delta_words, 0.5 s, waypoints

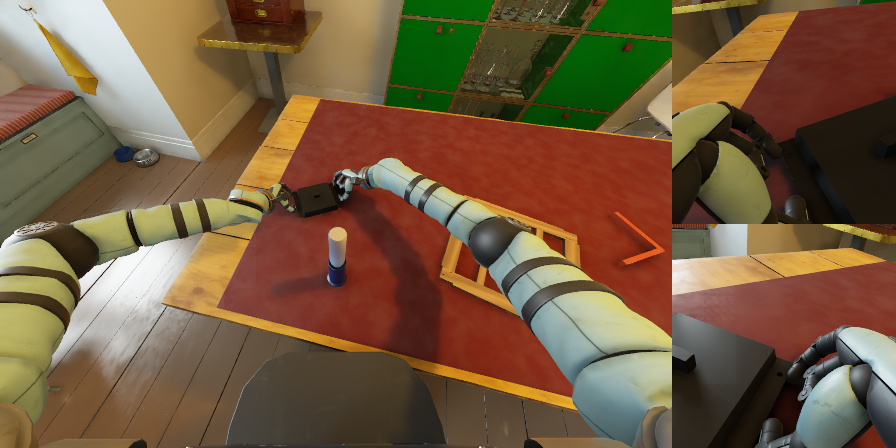R 0 543 476, -55 81 -19, -31 0 95, 21, tips 12 16 90, 14 62 91, 5 37 59. L -127 539 438, 56 81 19, 33 -1 -94, 22, tips 11 -16 90, 14 -63 91, 5 -37 59. Base. Head 0 46. Camera 543, 0 84 55, 100 0 0

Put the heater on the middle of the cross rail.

R left 3 up 10 near 1 tipaway 0 close 4t501503500i500497500m500500500 L right 3 up 13 away 1 tipaway 0 close 3t503498499i501502499m500500500 B500500500 E499500
